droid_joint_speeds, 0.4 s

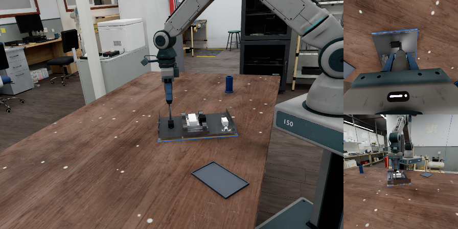R joints 58 42 1 89 -1 48 -26, 368 -481 144, 0 0 -100, -51 -86 0, 34. Torso joints 525. Base. Camera 864 394 497, -45 -80 -40, -85 52 -7

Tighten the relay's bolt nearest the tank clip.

[0.06, -0.27, 0.00, 0.30, 0.01, -0.03, -0.07, 1.00, 0.000, 0.000, 0.000, 0.000]
